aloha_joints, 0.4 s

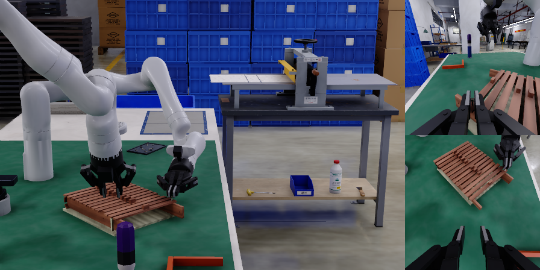R joints -63 37 -65 118 4 46 91, 389 -288 171, 0 50 -86, 100 0 0, 28. L joints -18 83 -44 83 -44 51 140, 534 -21 72, -17 -97 -18, -99 17 -1, 6. Camera 585 -1731 669, 2 97 -24, 100 -2 0
[-0.317, 1.448, -0.765, 1.449, -0.771, 0.897, 2.449, 0.07, -1.106, 0.646, -1.128, 2.067, 0.071, 0.798, 1.584, 0.33]

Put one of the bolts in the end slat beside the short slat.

[-0.314, 1.448, -0.767, 1.451, -0.772, 0.892, 2.449, 0.00, -1.105, 0.646, -1.128, 2.067, 0.071, 0.798, 1.584, 0.33]
